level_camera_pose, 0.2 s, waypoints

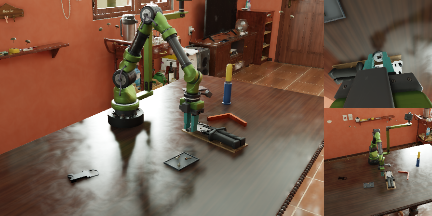R 126 602 1343, -1 100 -1, -70 0 72, 27. Camera 658, 0 36 93, 100 -1 0
R531651586499600499430500572027

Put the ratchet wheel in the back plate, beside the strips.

R537650594500600500441500581022
